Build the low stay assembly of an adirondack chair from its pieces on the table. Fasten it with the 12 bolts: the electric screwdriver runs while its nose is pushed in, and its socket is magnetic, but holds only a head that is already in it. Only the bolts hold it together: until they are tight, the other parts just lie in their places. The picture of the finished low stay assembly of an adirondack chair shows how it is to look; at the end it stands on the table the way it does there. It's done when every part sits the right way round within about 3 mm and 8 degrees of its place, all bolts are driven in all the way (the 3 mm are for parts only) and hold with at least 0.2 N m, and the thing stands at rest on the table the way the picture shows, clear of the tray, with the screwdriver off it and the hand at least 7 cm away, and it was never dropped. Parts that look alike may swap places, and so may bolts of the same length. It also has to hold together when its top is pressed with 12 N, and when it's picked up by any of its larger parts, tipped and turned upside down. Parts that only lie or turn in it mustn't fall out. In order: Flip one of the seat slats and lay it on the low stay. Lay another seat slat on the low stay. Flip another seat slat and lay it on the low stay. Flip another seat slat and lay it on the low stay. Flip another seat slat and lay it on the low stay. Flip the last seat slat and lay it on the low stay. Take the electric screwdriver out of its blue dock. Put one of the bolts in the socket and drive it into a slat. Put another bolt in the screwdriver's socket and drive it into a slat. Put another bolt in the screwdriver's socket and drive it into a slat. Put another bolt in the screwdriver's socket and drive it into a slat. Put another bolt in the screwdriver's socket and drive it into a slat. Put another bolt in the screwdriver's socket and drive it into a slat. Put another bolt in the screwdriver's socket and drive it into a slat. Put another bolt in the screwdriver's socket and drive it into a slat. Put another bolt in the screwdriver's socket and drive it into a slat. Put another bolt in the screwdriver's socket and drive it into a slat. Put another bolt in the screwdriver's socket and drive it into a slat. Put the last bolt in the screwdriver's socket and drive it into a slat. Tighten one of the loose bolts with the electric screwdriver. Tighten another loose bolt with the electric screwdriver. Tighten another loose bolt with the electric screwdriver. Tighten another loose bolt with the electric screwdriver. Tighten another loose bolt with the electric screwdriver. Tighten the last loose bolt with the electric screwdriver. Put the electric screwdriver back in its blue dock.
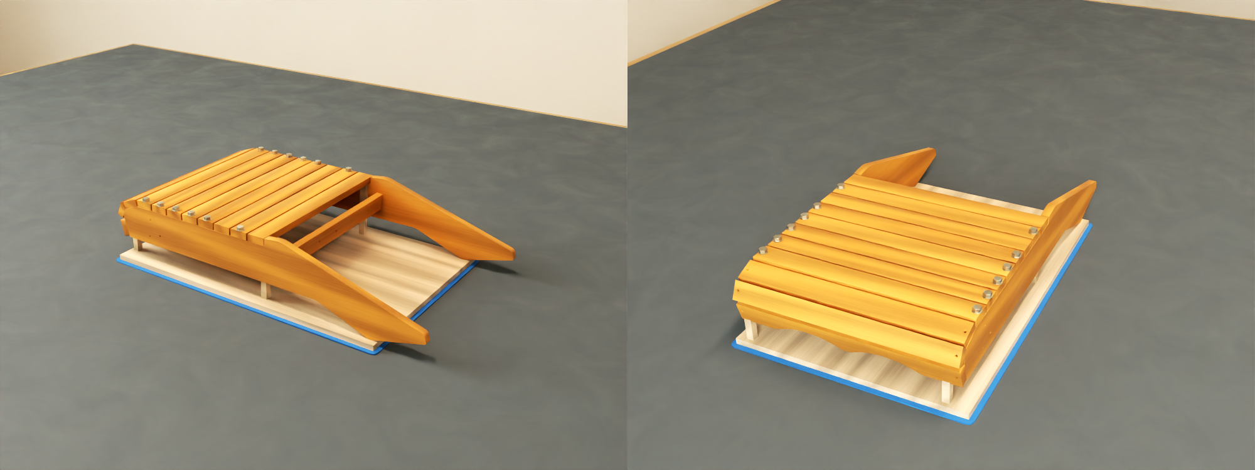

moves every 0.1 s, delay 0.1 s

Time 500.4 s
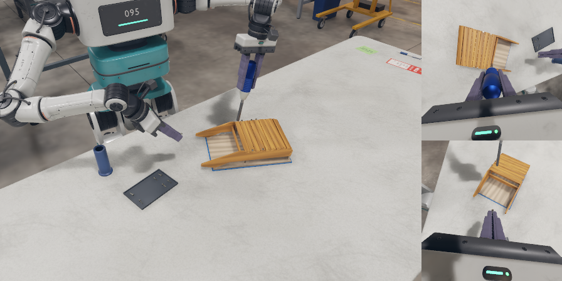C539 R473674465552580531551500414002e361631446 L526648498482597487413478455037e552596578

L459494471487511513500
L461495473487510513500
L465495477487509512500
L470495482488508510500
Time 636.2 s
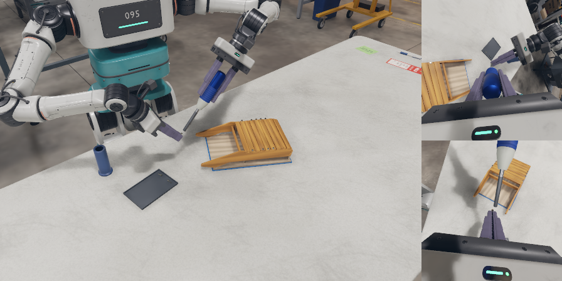C539 R473674466552579531552500414002e361630445 L495644478446577466420440493037e551604572

L496503502
L495504503
R500499500 L496503502
L497503501
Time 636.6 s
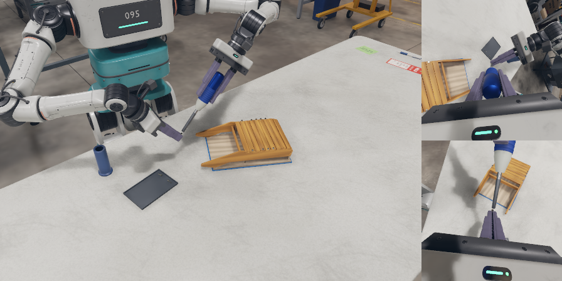C539 R473674466552579531552500414002e361630445 L493646478446577466420440493037e551604573

L498502500
L498501500
R500499500 L498501501
L499501500
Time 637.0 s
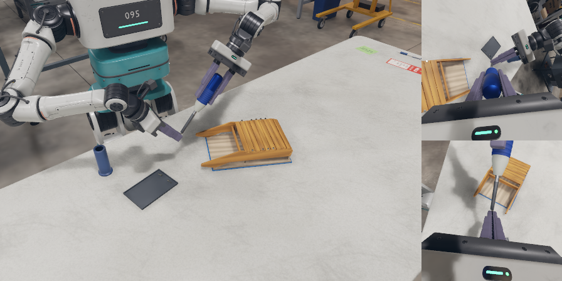C539 R473674466552580531552500414002e361630445 L492647479446577466420441493037e551604573

L501500499
L501500498
L500500498
L499499498
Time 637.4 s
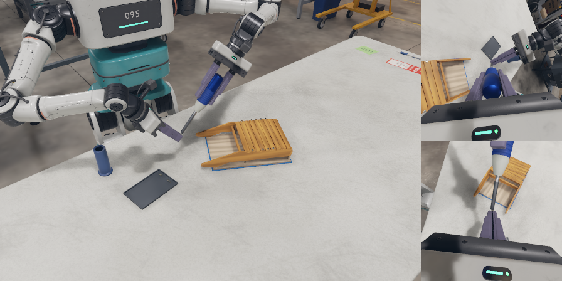C539 R473674466552580531552500414002e361629445 L493647478445577466420440493037e551605572

L498498499
hold
L498499501500499501500
L499500501503496503500
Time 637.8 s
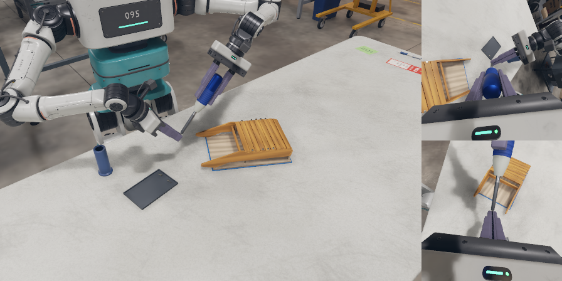C539 R473674466552580531552500415002e361629445 L492647478446577466420441493037e551605572

L499500500506491505500
L499500500513482508500
L499500500519473512500
L499501499523468514500
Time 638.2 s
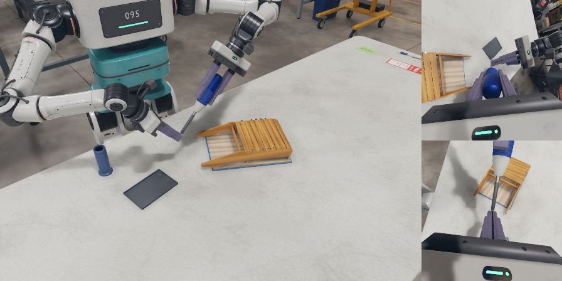C539 R473674466552580531552500415002e361629445 L492647478446577466429437468037e551604572

L499501499525466515500
L499500499525465515500
L499500500525465514500e500492500
L499500500523467514500
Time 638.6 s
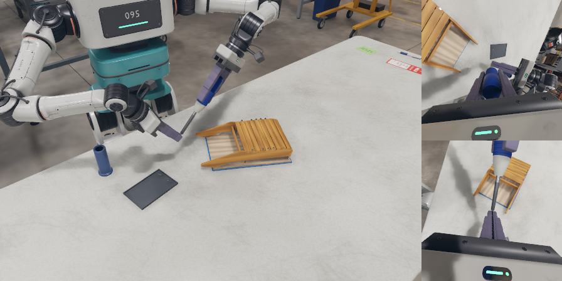C539 R473674465552580531552500414002e361629445 L492647479447578467473447420037e551602572

L500501500520471512500
L500501500513482507500
hold
hold
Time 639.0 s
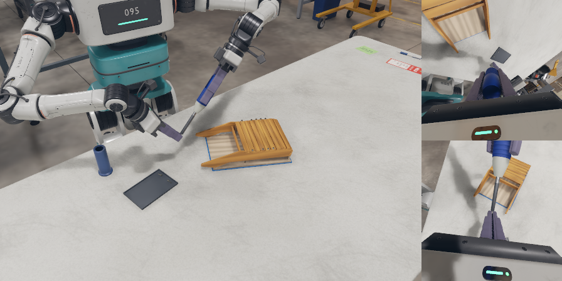C539 R473674466552579531552500414002e361628445 L491647479447578467510468406037e551601572

L500500500500500500500
L500500500
hold
hold
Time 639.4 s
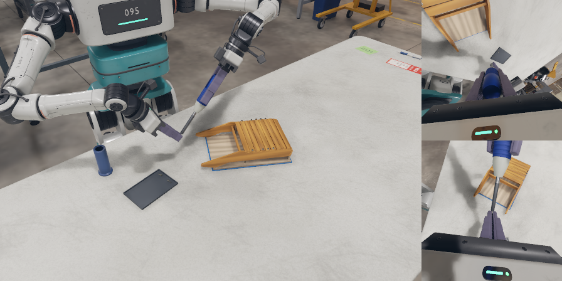C539 R473674466552580531552500414002e361628445 L491647479446578467510468406037e551601572

hold
R500500500500500500520
L500499501
L501498501
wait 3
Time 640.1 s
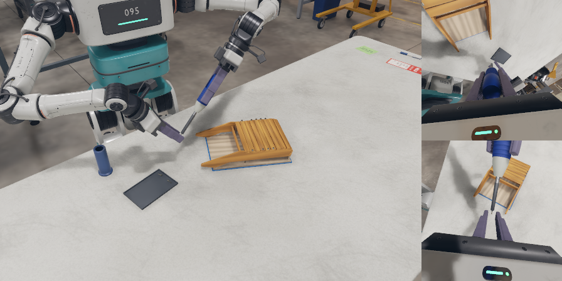C539 R473674466552579531552500414022e361628445 L491647479447578468510468406037e551601572

hold
hold
hold
L500499500
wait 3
R499499499 L501497501
